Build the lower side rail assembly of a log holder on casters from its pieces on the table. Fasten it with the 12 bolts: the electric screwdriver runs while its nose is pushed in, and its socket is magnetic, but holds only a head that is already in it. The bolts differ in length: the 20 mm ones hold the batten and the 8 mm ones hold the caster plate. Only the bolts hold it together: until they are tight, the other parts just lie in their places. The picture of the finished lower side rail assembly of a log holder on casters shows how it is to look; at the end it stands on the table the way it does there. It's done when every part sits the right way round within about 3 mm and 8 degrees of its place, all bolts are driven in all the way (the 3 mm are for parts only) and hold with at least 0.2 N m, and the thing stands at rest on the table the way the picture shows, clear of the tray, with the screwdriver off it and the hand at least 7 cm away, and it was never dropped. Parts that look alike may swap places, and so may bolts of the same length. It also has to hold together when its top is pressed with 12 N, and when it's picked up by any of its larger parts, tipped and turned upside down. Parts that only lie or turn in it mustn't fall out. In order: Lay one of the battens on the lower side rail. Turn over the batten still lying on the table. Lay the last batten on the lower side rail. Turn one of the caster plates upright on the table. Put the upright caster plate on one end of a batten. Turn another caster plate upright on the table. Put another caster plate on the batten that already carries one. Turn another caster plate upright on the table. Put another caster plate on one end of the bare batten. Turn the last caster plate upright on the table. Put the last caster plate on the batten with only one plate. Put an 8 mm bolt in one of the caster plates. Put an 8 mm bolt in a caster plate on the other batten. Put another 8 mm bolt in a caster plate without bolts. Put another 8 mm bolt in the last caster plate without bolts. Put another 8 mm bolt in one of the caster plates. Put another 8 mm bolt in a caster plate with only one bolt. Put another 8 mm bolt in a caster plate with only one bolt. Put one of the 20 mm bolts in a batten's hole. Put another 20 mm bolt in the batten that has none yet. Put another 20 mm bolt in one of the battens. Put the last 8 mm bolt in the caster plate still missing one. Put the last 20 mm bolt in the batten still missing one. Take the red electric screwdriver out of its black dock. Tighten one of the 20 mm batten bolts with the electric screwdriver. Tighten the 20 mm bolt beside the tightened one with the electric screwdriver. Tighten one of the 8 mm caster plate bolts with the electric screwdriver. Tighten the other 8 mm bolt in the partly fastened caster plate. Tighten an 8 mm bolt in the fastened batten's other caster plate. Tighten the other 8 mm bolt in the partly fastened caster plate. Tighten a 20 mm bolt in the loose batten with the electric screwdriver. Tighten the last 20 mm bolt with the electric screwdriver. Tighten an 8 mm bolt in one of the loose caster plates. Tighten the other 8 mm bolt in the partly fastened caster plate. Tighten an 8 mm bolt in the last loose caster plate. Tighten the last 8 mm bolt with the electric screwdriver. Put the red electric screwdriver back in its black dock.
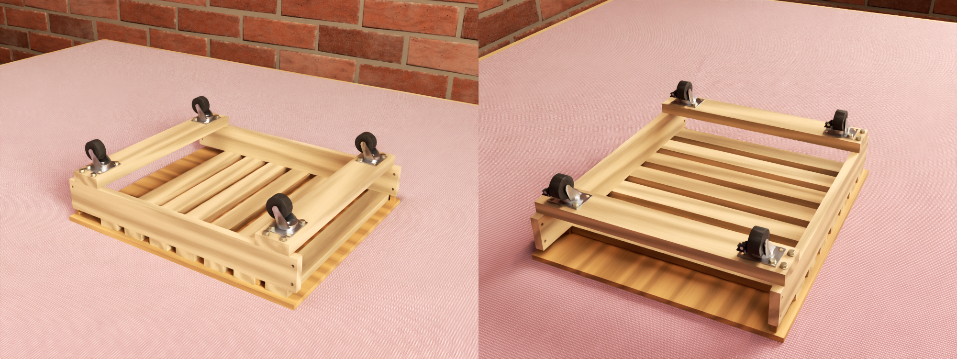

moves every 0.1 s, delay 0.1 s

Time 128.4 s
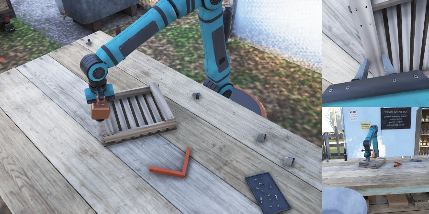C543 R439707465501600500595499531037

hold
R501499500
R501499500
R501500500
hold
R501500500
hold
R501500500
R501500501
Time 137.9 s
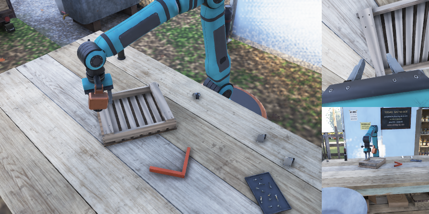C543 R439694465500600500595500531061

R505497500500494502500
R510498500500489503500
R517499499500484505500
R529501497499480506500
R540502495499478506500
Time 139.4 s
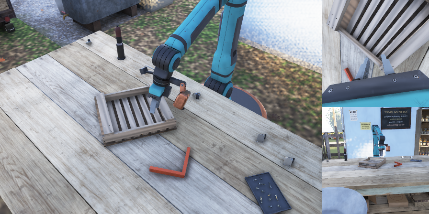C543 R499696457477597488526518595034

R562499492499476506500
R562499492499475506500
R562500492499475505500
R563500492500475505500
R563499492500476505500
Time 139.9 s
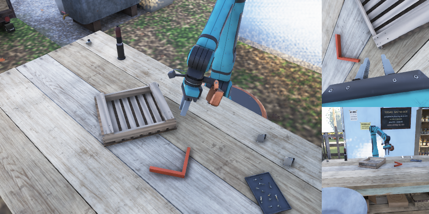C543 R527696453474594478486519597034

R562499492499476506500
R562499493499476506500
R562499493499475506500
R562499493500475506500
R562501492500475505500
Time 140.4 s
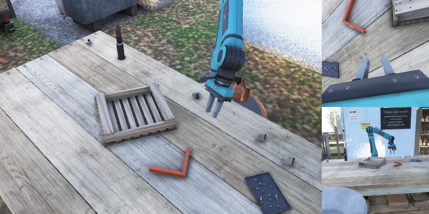C543 R555696449474591468449516584034

R563502492500476505500
R563503492499476505500
R563506492499475506500
R561509493500475506500
R558513493500475506500
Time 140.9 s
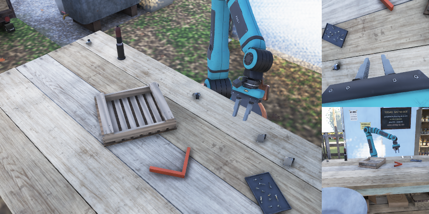C543 R583699445479588458419509558034

R553517493500476506500
R544518494500477505500
R535517496500480504500
R524514498500485503500
R516512498500489502500
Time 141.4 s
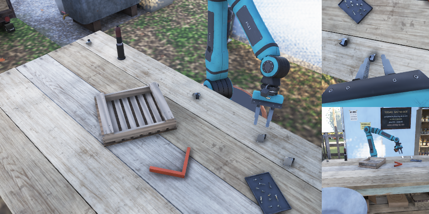C543 R602707443487587453404501528034

R510510499500494501500
R505508499
R503506500
R501504501
R501502501
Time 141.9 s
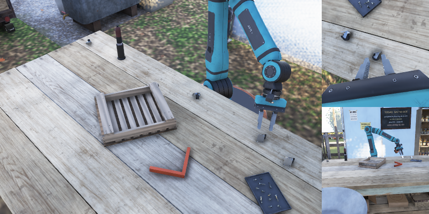C543 R605711442488587452403500523034

hold
hold
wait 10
R500501501
R500505500
R499509498
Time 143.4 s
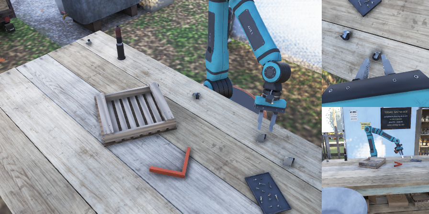C543 R605712442488587452403500523034

R499510497
R499510498
R500508499
R500507501
R501505501499500500500
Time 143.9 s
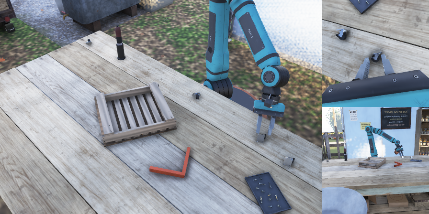C543 R604716441488587452403500523034

R501505501
R501504501
R500503501
R500502501
R500502501
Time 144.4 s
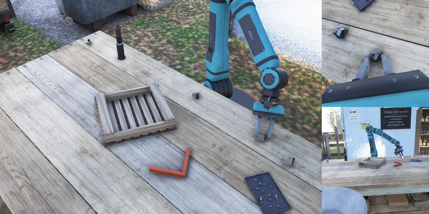C543 R605719441488587451403500523034

hold
hold
R500499501500500500497
hold
R500499501500500500497
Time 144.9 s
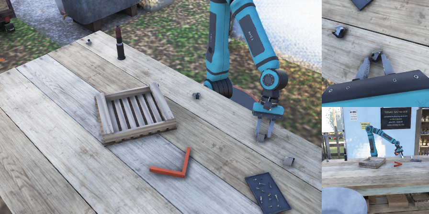C543 R605719441488587451403500523031

hold
R500499501500500500497
hold
R500499501500500500497
hold
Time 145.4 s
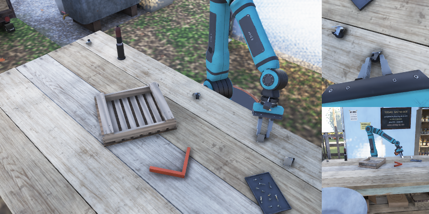C543 R604719441488587452403500523024

R500499501500500500497
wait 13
R501498500
R501495500501501500500
R501492501504501498500
R500490501509503496500
R500491501516505492500
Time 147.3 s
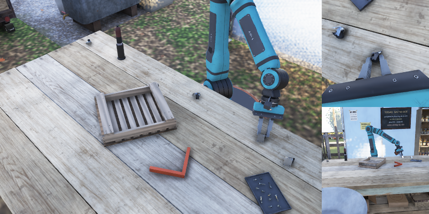C543 R605718441489588454403500524024

R500492501523506489500
R501493501528507486500
R502492501531508485500
R502492501533509485500
R501493501534509484500
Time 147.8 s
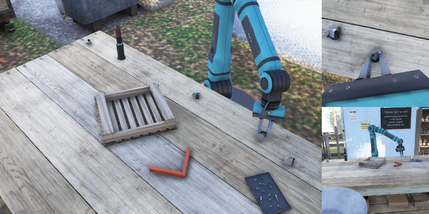C543 R605715441505600492407507536024

R501495501534509484500
R501497501533509484500
R500498501533509485500
R500499502533509485500
R500500501531508486500
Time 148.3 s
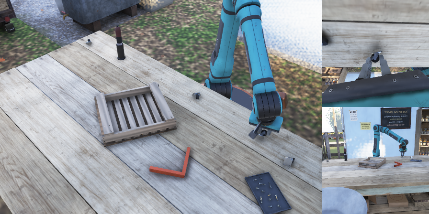C543 R605713441531586539415507553024

R500501501527507487500
R500502501520506490500
R499502501514504494500
R499503500507502497500
R498503499
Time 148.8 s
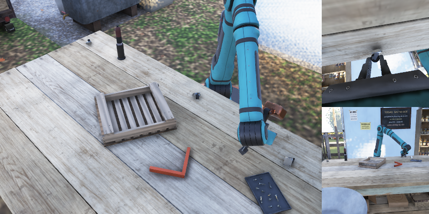C543 R605714441549562561422500562024

R498503498
R498503498
R498503498
R498502498
R498503498
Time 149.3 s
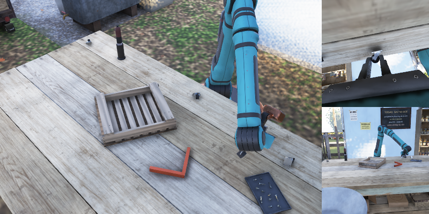C543 R604715440549561562422500562024

R498502498500500500524
hold
R499500501
R499499502499500500500
R500498501
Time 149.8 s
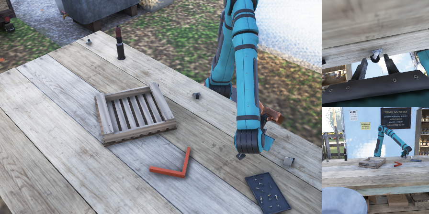C543 R603716439549561562422500562048

R500495501
R500492501
R500490502
R500490502500501501500
R500490502500504502500
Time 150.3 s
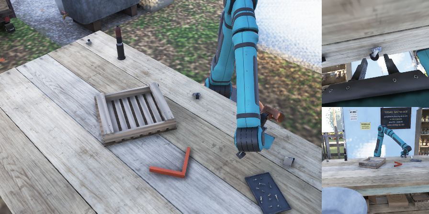C543 R603714439549561562422500562048

R500490501499508505500
R500489501499514509500
R500489501498519513500
R500489502498523516500
R500489502497526518500
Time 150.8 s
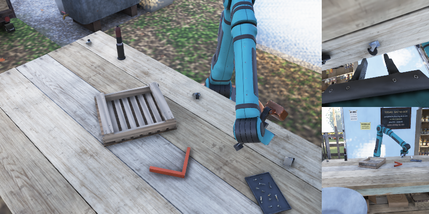C543 R603710439552569551436491576048

R500489502497528519500
R499490501497528519500
R499490501497528519500
R498490502497528519500
R496493504497528519500
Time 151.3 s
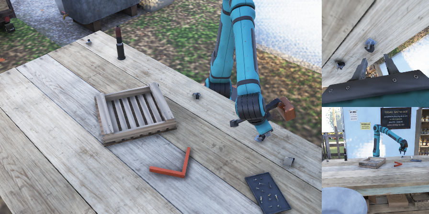C543 R603706439545585527478481596048

R495497505497527519500
R495502504497527519500
R497505502496527519500
R498507502496528519500
R499508502497527518500
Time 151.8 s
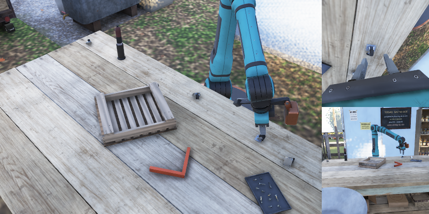C543 R601707440525597508527485595048

R499507502497525517500
R499507501498521515500
R499506501498516512500
R500505501498511508500
hold
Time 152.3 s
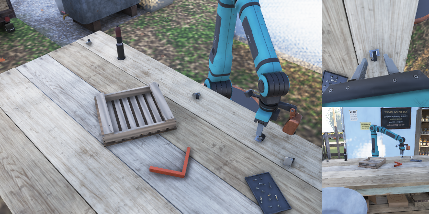C543 R600710440502600501560498580048

hold
hold
hold
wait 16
R500500501500501500497
R500504501
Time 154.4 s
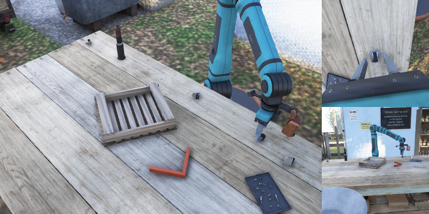C543 R601711440500600500562500579047

R499509500500501500497
R499513500
R499514500500500500497
R500512501
R500510501499500500497
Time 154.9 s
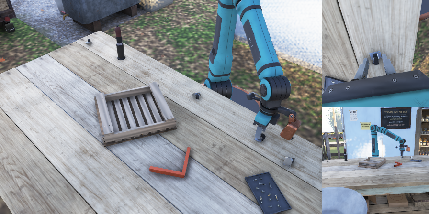C543 R600716440500600500563500578039

R500507501
R500506501500500500497
R500504501
R500503501500500500497
R500502502
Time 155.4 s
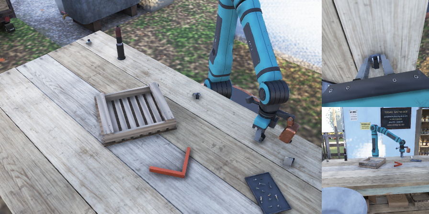C543 R600720440500600500563500578030

R500502502
hold
R500501501
hold
hold
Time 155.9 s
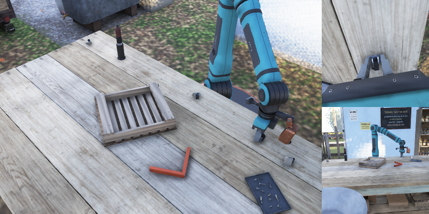C543 R600721440500600500563500578030

hold
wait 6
R500499501500500500491
hold
R500499501500500500491
R500498501500500500492
